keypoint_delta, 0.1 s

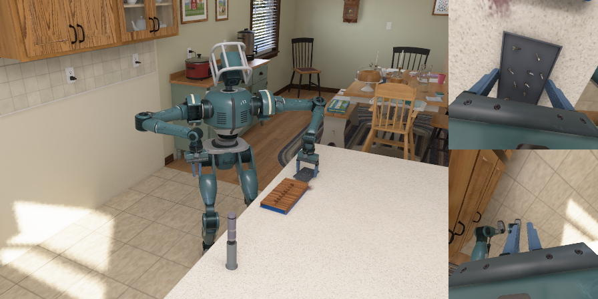R -142 852 1712, 0 100 0, -95 0 -33, 17. L 465 961 1938, 0 100 1, -81 0 59, 96. Base. Camera 985, 0 39 92, 100 0 0

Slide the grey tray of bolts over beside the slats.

R500500500 L465497503507499486489500516 B500500500
